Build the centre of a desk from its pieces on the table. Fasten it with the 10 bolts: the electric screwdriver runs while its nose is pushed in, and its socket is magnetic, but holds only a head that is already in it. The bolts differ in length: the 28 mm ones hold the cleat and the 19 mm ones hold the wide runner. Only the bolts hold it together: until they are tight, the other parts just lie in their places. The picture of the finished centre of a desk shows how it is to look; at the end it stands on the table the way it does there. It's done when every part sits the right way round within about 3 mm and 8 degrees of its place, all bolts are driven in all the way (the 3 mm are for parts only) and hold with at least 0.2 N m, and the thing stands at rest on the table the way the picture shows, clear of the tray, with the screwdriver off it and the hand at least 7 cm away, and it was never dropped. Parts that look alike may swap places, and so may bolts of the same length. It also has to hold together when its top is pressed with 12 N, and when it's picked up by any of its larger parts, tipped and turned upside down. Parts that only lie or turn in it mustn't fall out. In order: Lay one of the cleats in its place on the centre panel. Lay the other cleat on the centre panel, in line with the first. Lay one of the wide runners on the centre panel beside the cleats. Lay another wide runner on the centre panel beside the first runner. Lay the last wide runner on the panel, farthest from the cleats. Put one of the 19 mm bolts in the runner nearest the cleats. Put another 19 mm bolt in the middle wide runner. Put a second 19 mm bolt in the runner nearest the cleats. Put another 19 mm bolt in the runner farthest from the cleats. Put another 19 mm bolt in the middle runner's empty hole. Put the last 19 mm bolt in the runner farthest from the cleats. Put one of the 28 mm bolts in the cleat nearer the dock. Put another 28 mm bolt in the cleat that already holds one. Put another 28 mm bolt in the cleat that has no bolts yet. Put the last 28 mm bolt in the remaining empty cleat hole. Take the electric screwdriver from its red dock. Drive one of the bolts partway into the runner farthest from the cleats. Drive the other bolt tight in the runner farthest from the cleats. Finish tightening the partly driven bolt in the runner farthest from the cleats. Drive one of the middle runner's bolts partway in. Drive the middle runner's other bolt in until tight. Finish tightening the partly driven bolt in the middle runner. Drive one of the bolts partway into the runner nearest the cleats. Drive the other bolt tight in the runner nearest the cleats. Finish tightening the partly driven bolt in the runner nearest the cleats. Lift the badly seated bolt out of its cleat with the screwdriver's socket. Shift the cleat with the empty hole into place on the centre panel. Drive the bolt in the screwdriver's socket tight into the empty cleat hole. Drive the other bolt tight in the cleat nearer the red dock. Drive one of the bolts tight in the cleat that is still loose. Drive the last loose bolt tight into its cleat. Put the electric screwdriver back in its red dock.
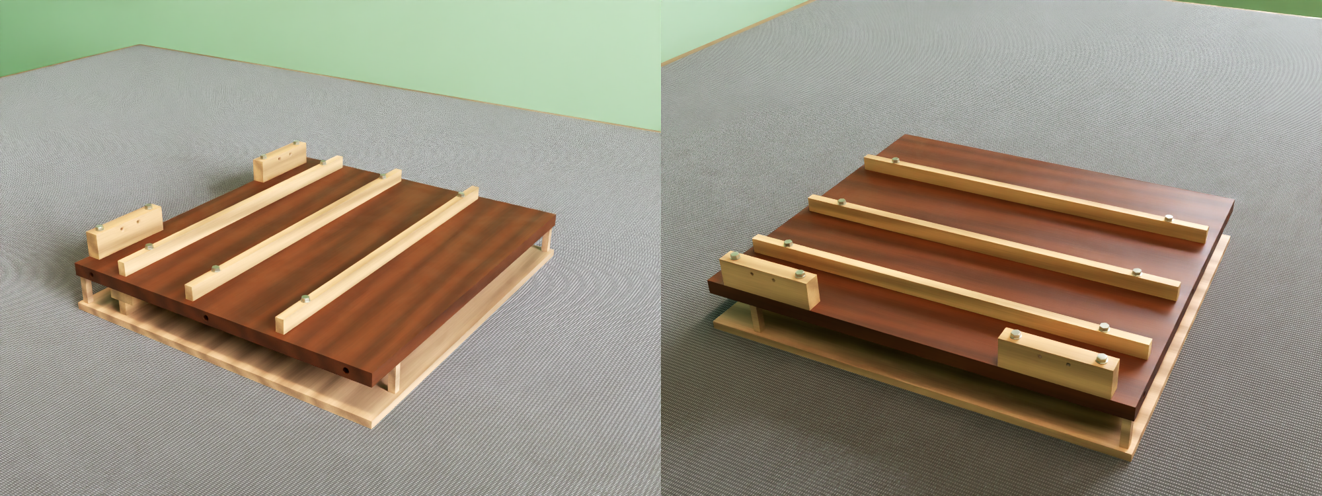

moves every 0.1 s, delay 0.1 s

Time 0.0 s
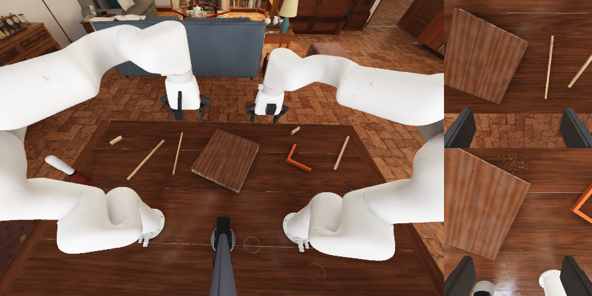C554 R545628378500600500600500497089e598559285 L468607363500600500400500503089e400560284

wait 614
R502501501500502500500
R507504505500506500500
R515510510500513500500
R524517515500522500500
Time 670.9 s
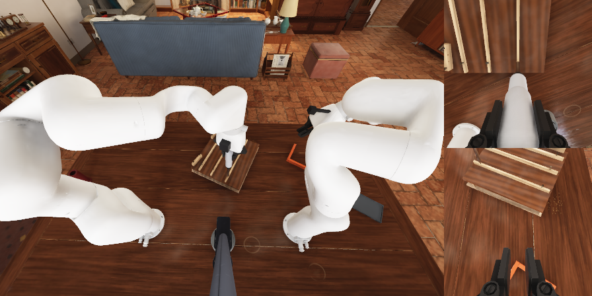C554 R590639372436577502503500600017e561562296 L507637340500600500589500455034e419558282

hold
hold
hold
hold
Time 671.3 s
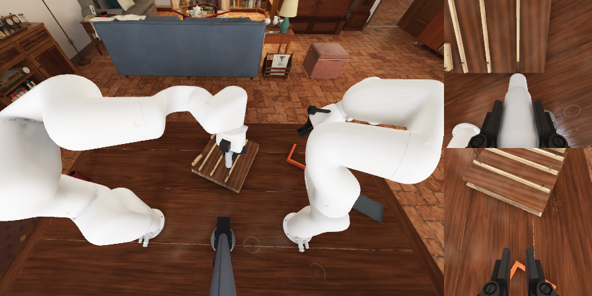C554 R590639372436577502503500600017e561562296 L507637340500600500590500455034e419558282

L499505499
hold
hold
hold
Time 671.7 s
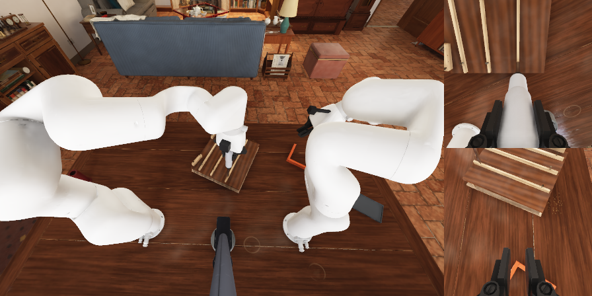C554 R590639372436577502503500600017e561562296 L507637340500600500590500456034e419558282

hold
hold
hold
hold
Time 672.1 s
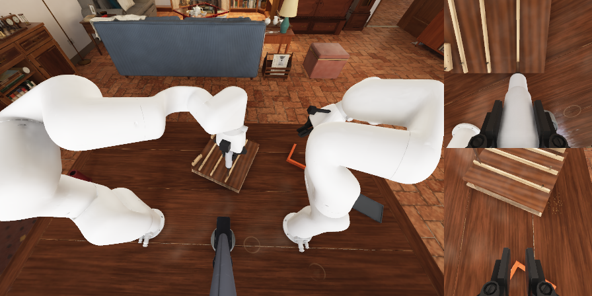C554 R590639372436577502503500600017e561562296 L507637340500600500590500455034e419558282

hold
Le502500496
hold
hold
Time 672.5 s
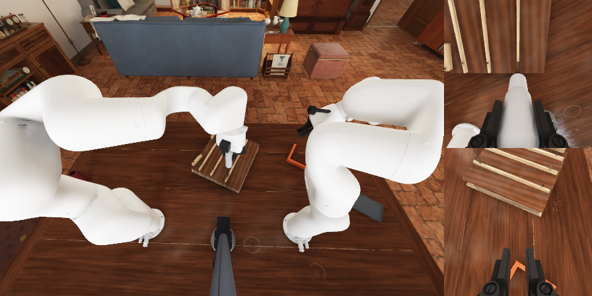C554 R590639372436577502503500600017e561562296 L507637340500600500590500456034e419558282

hold
hold
hold
hold
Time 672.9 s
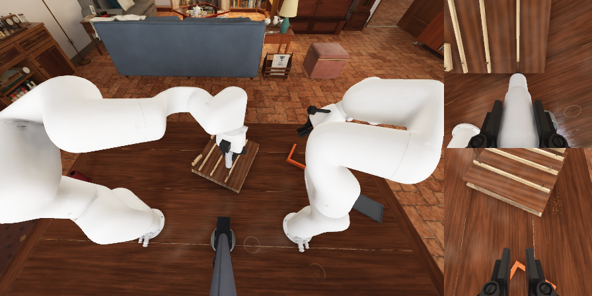C554 R590639372436577502503500600017e561562296 L507637340500600500589500455034e419558281

hold
hold
hold
hold
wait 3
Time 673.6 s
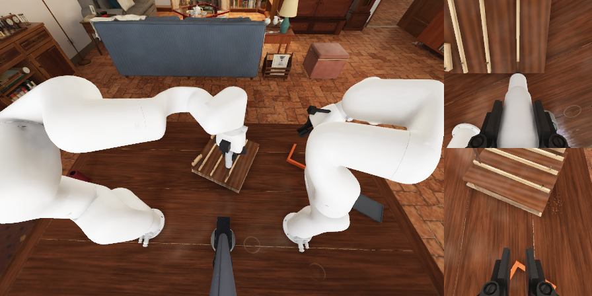C554 R590639372436577502503500600017e561562296 L507637340500600500589500455034e419558281

hold
hold
hold
hold
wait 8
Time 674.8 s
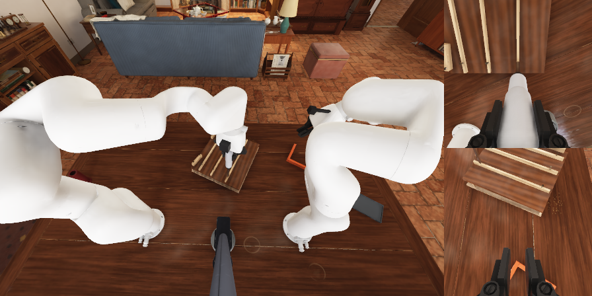C554 R590639372436577502503500600017e561562296 L507637340500600500589500455034e419558281

hold
hold
hold
hold
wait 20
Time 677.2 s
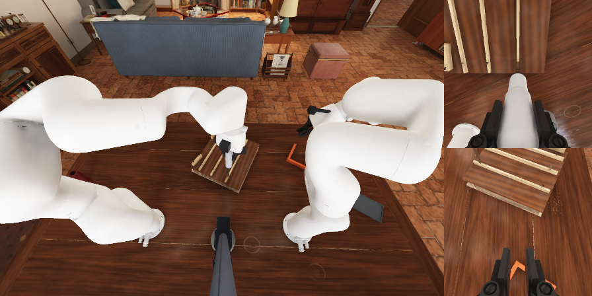C554 R590639372436577502503500600017e561562296 L507637340500600500589500455034e419558281

hold
hold
hold
hold
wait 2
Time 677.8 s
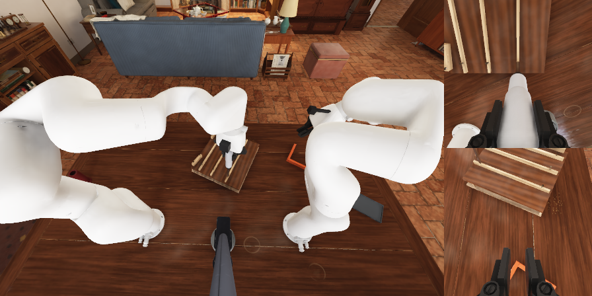C554 R590639372436577502503500600017e561562296 L507637340500600500589500455034e419558281

hold
hold
hold
hold
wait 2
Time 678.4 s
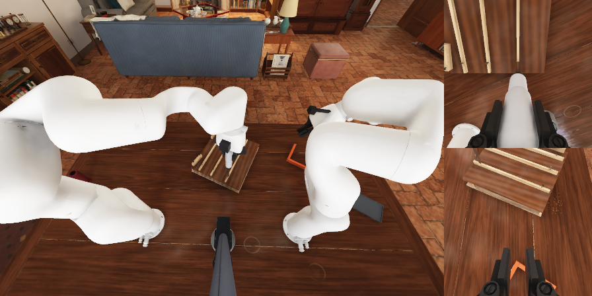C554 R590639372436577502503500600017e561562296 L507637340500600500589500455034e419558281

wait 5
L499503500500498500500
L499500500500494500500
L499499500500494500500
L500499500500497500500
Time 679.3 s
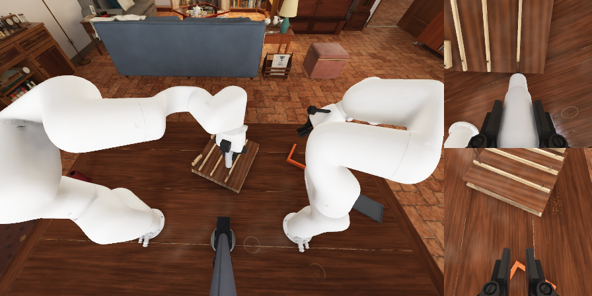C554 R590639372436577502503500600017e561562296 L507637340500600500592500460034e419558281

hold
L500497500
L500496500
L501495500
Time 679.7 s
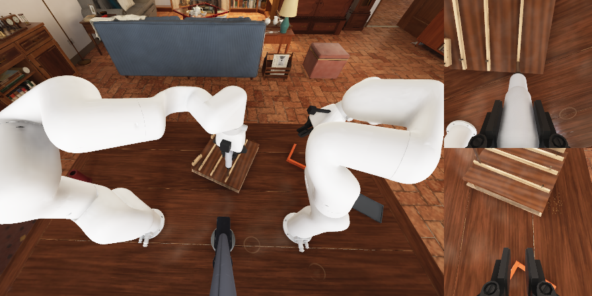C554 R590639372436577502503500600017e561562296 L507637340500600500592500461034e419558281

L501494500
L501494500
L502494503
L504492509
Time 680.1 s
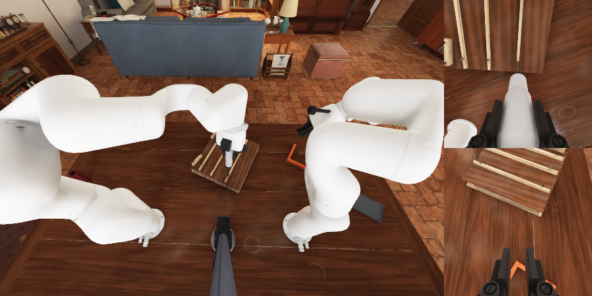C554 R590639372436577502503500600017e561562296 L507634340500600500592500461034e419558281

L507493519
L513493533500501500500
L517497540500502500500
L520499543
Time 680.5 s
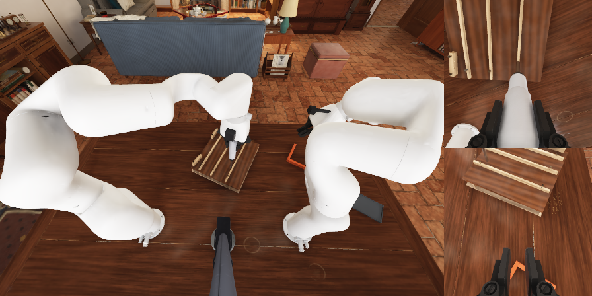C554 R590639372436577502503500600017e561562296 L512632351500600499592500460034e424558288

L522498541500502499500
L522497542
L521496540501501500500
L522496540501502500500
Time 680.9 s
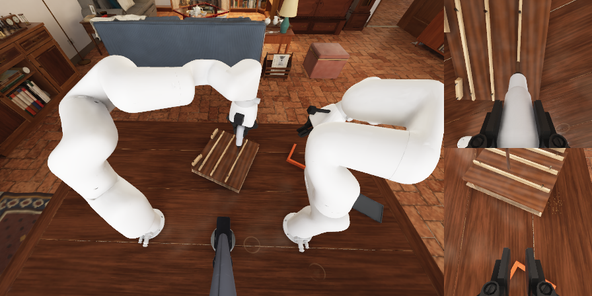C554 R590639372436577502503500600017e561562296 L521631369500600499591500458034e434561304

L523496541
L521496542500501499500
L518496536
L513496527501501500500
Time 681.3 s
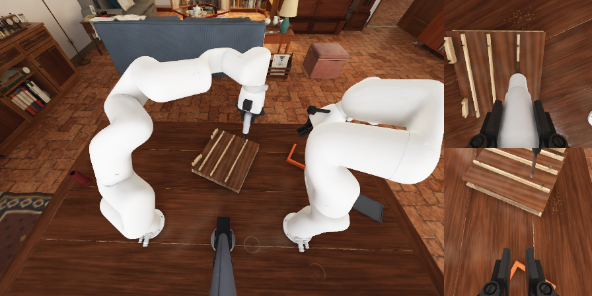C554 R590639372436577502503500600017e561562296 L530630387500600499590500456034e445570320

L509496516
L504497506
L501498502500500499500
hold
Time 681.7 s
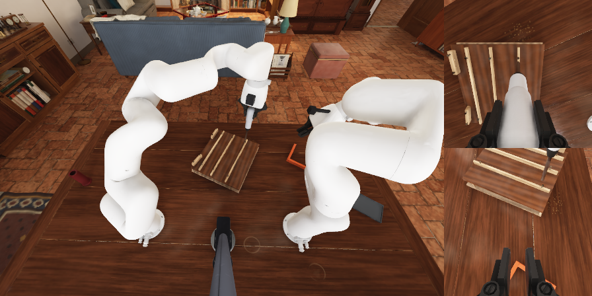C554 R590639372436577502503500600017e561562296 L533630393500600500590500455034e451577326

hold
hold
hold
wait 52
L500501500
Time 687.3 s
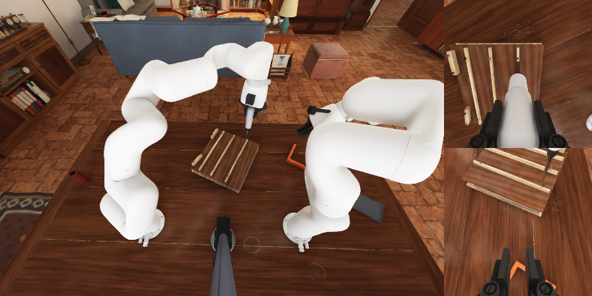C554 R590639372436577502503500600017e561562296 L533630393500600499590499455034e450576326

L500504501
L500506502
L500505502
L500504501
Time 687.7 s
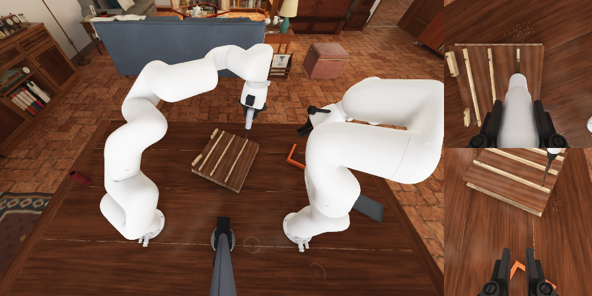C554 R590639372436577502503500600017e561562296 L533632393500600499590499455034e450577326

L501504501
L501504502
L500504502
L500502501
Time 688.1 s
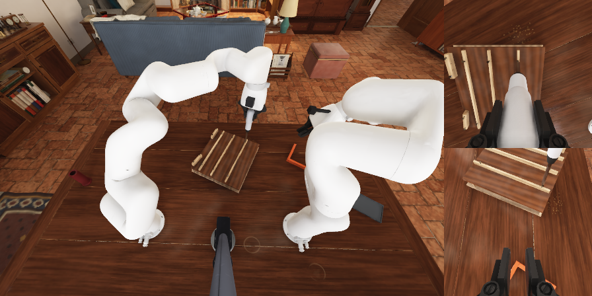C554 R590639372436577502503500600017e561562296 L533634394500600499590499455034e451577326

hold
hold
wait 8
L500500500
hold
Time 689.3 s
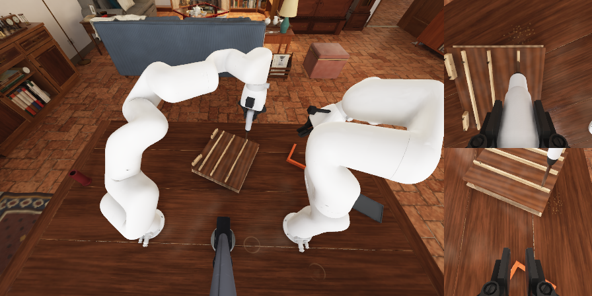C554 R590639372436577502503500600017e561562296 L533635394500600499590499455034e451577327

L500500500
L500500500
hold
L500500500
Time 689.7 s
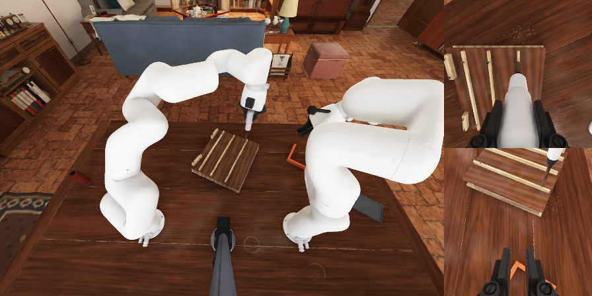C554 R590639372436577502503500600017e561562296 L533635394500600499590499455034e451577327

hold
L500500500
hold
L500500500
hold
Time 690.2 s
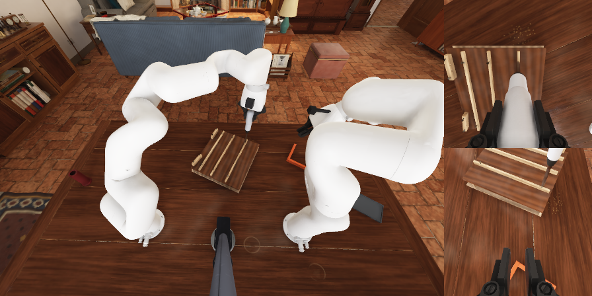C554 R590639372436577502503500600017e561562296 L533635394500600500590500455034e451577327

L500500500
L500500500
hold
L500500500
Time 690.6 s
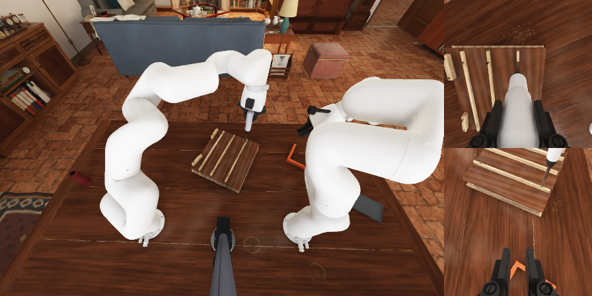C554 R590639372436577502503500600017e561562296 L533636394500600499590499455034e451577327

hold
hold
hold
hold
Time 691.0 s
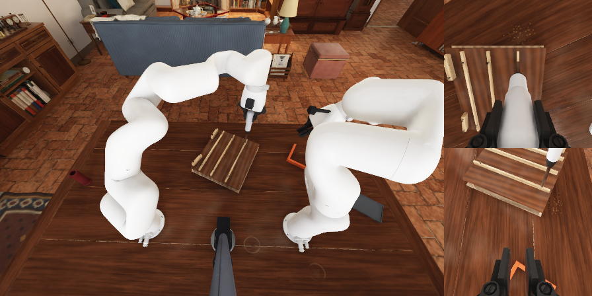C554 R590639372436577502503500600017e561562296 L533636394500600499590499455034e451577327

hold
hold
hold
L500500499
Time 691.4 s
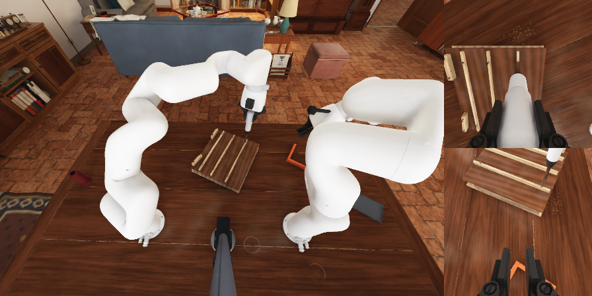C554 R590639372436577502503500600017e561562296 L533636394500600499590499455034e451577327

hold
L500500498
hold
hold
